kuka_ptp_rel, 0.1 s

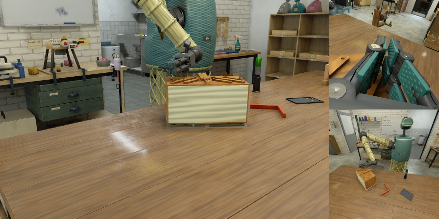R joints 135 51 9 127 24 101 148, 642 -578 219, 49 -86 -14, -87 -48 -7, 6. Torso joints 624. Base. Camera 1552 -1230 387, -79 54 -29, 56 83 -1

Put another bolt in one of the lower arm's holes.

PTP_REL {A1 -0.19, A2 -0.03, A3 0.08, A4 0.03, A5 -0.01, A6 0.11, A7 0.12}
GRIP(5.1)
